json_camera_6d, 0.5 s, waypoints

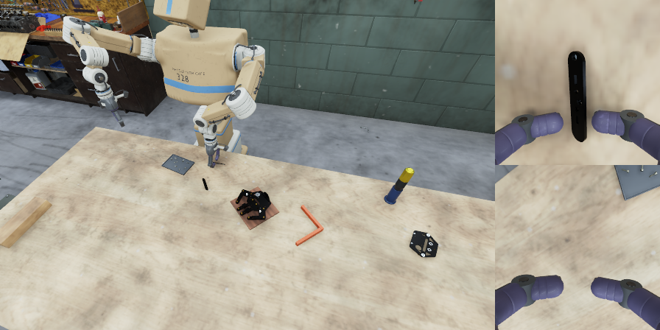R -587 -192 1117, 5 68 73, 61 56 -56, 21, tips 0 -19 130, 0 19 131. L -168 -12 1261, 5 67 74, -27 72 -64, 22, tips 0 20 130, 0 -19 130. Base. Camera 916, -5 -68 -73
{"right": {"position": [-0.587, -0.192, 1.117], "rotation": [0.792, -0.473, 0.386, 0.609, 0.564, -0.558], "gripper": 0.021, "thumb": [0.000, -0.019, 0.130], "index": [0.000, 0.019, 0.131]}, "left": {"position": [-0.168, -0.012, 1.261], "rotation": [0.962, 0.169, -0.215, -0.270, 0.718, -0.641], "gripper": 0.022, "thumb": [0.000, 0.020, 0.130], "index": [0.000, -0.019, 0.130]}, "base": [0.000, 0.000, 0.000]}

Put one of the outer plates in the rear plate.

{"right": {"position": [-0.587, -0.192, 1.117], "rotation": [0.792, -0.473, 0.386, 0.609, 0.564, -0.558], "gripper": 0.022, "thumb": [0.000, -0.020, 0.130], "index": [0.000, 0.018, 0.131]}, "left": {"position": [-0.168, -0.009, 1.264], "rotation": [0.962, 0.170, -0.213, -0.269, 0.717, -0.643], "gripper": 0.017, "thumb": [0.000, 0.018, 0.129], "index": [0.000, -0.016, 0.129]}, "base": [0.000, 0.000, 0.000]}
